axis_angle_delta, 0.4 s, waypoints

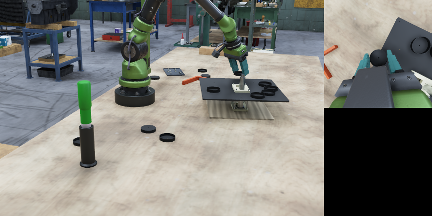R 409 197 120, 26 33 -91, 78 -63 0, 51. Camera 563 -1418 504, -28 90 -33, 95 30 1

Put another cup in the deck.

position: 0.2 -2.7 -1.3; rotation: -0.17 -0.04 -0.98 3.0; gripper: 4.1
